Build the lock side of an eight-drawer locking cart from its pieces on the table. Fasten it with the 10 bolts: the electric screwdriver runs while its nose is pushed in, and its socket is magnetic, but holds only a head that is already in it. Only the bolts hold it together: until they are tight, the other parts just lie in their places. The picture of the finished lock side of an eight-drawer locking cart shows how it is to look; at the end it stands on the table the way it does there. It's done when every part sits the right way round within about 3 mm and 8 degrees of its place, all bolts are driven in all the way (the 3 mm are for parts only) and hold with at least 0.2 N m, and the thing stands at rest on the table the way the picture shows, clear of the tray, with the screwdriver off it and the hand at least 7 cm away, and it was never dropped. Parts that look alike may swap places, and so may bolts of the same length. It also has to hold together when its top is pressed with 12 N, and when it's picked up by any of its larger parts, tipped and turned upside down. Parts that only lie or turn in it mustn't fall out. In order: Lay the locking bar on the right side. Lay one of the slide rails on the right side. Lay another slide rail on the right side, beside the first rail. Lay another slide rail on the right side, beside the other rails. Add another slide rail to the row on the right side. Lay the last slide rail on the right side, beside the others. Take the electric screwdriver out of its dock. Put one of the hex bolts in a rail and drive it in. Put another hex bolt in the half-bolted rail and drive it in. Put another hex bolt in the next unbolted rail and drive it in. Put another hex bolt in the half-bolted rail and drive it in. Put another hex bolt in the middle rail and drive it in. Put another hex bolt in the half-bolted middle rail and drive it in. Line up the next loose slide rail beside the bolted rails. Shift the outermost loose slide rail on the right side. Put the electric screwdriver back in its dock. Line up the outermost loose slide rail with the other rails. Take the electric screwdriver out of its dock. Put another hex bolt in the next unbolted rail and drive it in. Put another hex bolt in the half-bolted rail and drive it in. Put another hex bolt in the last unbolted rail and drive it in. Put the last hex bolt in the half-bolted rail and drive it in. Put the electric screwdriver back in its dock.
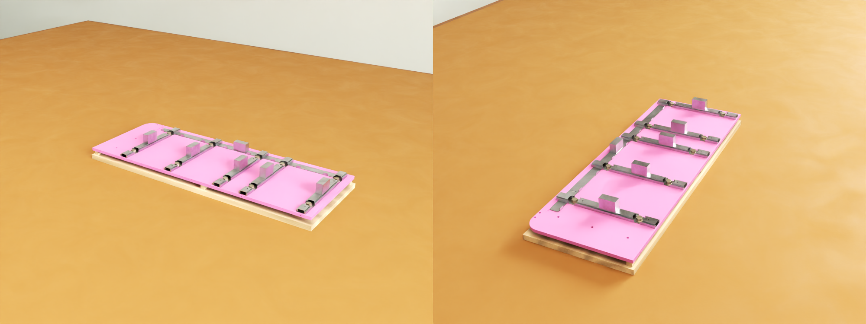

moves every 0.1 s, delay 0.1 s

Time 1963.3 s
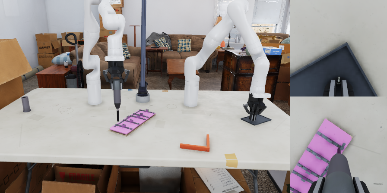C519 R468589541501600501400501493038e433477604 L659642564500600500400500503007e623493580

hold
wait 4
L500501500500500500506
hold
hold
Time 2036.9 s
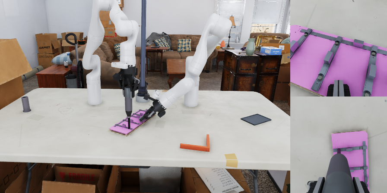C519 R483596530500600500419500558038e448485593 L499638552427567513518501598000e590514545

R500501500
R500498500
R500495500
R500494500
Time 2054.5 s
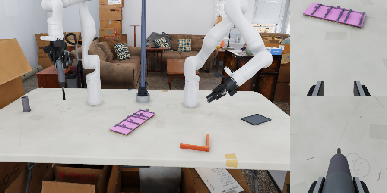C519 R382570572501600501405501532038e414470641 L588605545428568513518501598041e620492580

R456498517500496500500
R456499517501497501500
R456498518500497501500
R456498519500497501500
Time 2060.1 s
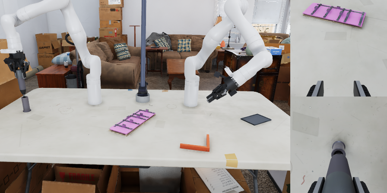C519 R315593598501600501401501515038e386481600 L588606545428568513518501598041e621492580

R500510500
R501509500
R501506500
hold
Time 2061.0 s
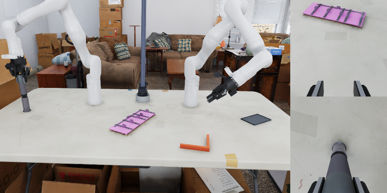C519 R315598598502600501401501515038e384483598 L588606545428568513518501598041e621492580

hold
R501501501499500501500
R501501501
hold
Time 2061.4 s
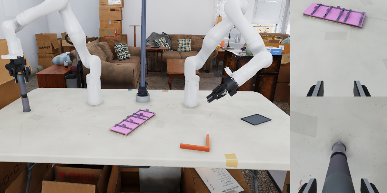C519 R315598598501600500401501515058e384482599 L588605545428568513518501598041e621492580

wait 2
R500499500
R500491500
R499481500e506497502
R499473500
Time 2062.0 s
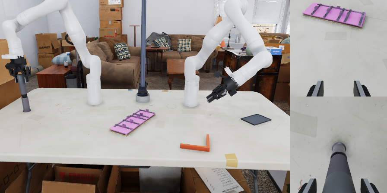C519 R315597598501600501401501515058e385482599 L588605545428568513518501598041e621492580

R501470500
R503468502
R507469503
R516478506
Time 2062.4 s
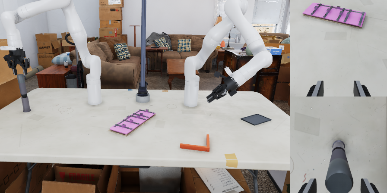C519 R316583598500600500401500515058e391478604 L588605545428568513518501598041e620492580

R523486508
R525493509
R521496507
R513499505
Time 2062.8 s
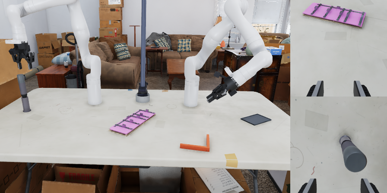C519 R323577601500600500401500515058e398475611 L588605545428568513518501598041e620492580

hold
hold
hold
hold
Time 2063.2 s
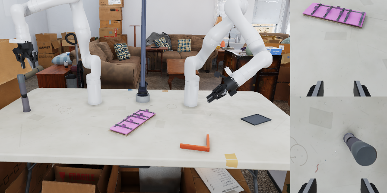C519 R327577602501600500401501515058e400474614 L588605545428568513518501598041e621492580

hold
hold
hold
hold
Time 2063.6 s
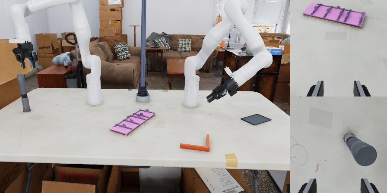C519 R327577602501600500401501515058e400474614 L588606545428568513518501598041e621492580

hold
hold
hold
hold
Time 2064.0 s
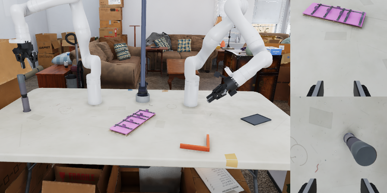C519 R327577602501600500401501515058e400474614 L588606545428568513518501598041e621492580

done
